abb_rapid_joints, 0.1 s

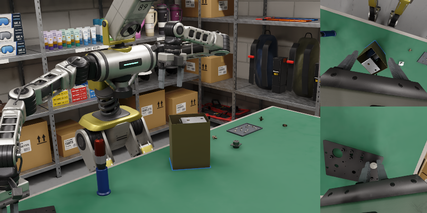R joints 65 70 -80 41 -90 74 -40, 390 -666 791, -2 -7 -100, 20 -98 7, 19. L joints 101 23 -71 110 -73 100 -86, 336 19 1061, 0 -12 -99, -3 99 -12, 87. Torso joints 366. Base. Camera 1397 -947 1420, -73 62 -30, 66 75 -4
T_ROB_R: MoveAbsJ [65.3,69.7,-79.6,41.1,-90.0,74.1,-40.3], vmax, fine, tool0;
T_ROB_R: g_MoveTo 19.1;
T_ROB_L: MoveAbsJ [100.5,22.6,-71.4,110.3,-72.5,100.3,-86.2], vmax, fine, tool0;
T_ROB_L: g_MoveTo 87.0;
Set_torso [365.6];
Set_base [0.0,0.0,0.0];

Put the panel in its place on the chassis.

T_ROB_R: MoveAbsJ [67.8,72.5,-79.1,45.7,-90.8,77.6,-39.9], vmax, fine, tool0;
T_ROB_R: g_MoveTo 0.4;
T_ROB_L: MoveAbsJ [94.1,30.0,-68.0,117.7,-75.3,90.6,-84.1], vmax, fine, tool0;
T_ROB_L: g_MoveTo 75.0;
Set_base [-0.1,0.0,0.0];
